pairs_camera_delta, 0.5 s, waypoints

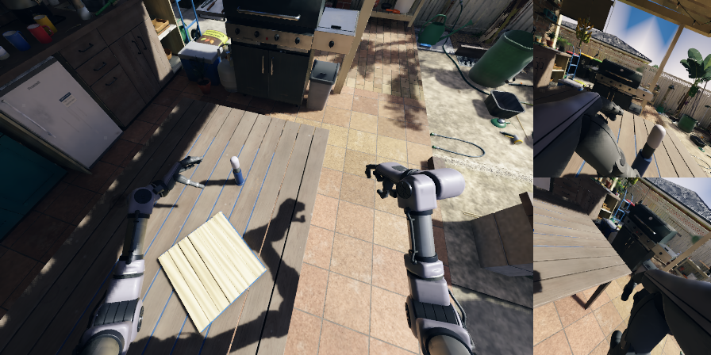R 385 26 685, -1 50 87, -18 -85 49, 30, tips 16 15 109, 24 78 110, 5 44 74, -11 40 66, -27 38 59. L -260 -20 750, 85 3 53, 18 92 -34, 96, tips 15 12 123, 26 -106 124, 5 -106 125, -16 -107 122, -40 -102 103. Base. Head 0 60. Camera 1595, 0 -50 -87

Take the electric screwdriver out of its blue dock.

R: position x=+0 y=+0 z=+0 grip=+1 thumb thumb_x=+0 thumb_y=+0 thumb_z=+0 index index_x=+1 index_y=+0 index_z=+0 middle middle_x=+0 middle_y=+0 middle_z=-1 ring ring_x=+0 ring_y=+0 ring_z=+0 little little_x=+0 little_y=+0 little_z=+0 | L: position x=+91 y=-29 z=+46 rotation rx=+4.9 ry=+25.1 rz=-23.2 thumb thumb_x=+0 thumb_y=-1 thumb_z=+0 index index_x=+0 index_y=+0 index_z=+0 middle middle_x=+0 middle_y=+1 middle_z=+0 ring ring_x=+0 ring_y=+1 ring_z=+0 little little_x=+0 little_y=+0 little_z=+0 | base forward=+0 left=+0 turn_left=+0.0
